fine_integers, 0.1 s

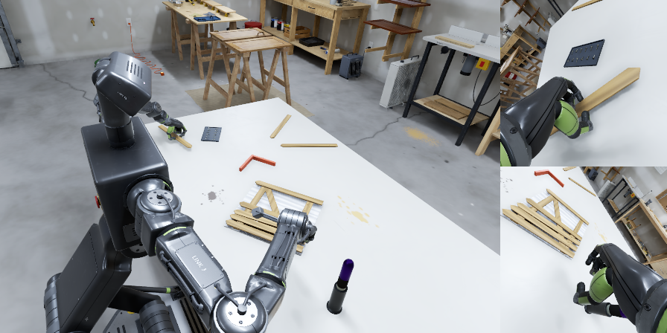R 400 -286 173, 0 0 -100, 82 57 0, 25, tips 16 19 106, 16 75 107, 6 44 74, -10 40 66, -22 40 59. L 359 693 15, 0 -1 -100, -98 -21 0, 12, tips 18 -28 106, 18 -66 107, 6 -45 63, -10 -43 56, -22 -42 51. Base. Camera -55 -788 942, 41 70 -59, 88 -48 4
39970,-28647,17317,-14506,-27853,30,2491,1584,1934,10625,1635,7499,10742,619,4351,7389,-988,4041,6552,-2168,3952,5943,35904,69285,1511,24409,-19647,81,1227,1762,-2834,10648,1797,-6598,10710,626,-4523,6265,-975,-4284,5617,-2167,-4152,5069,0,0,0

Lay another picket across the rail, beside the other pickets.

39979,-28631,17306,-14497,-27839,7,2479,1592,1951,10627,1576,7520,10730,621,4365,7375,-989,4026,6521,-2158,3953,5952,37124,66207,2184,22975,-21299,270,0,1801,-3389,10460,1882,-6011,10488,630,-4445,6279,-1069,-4257,5569,-2118,-4111,5127,-4,-23,-1
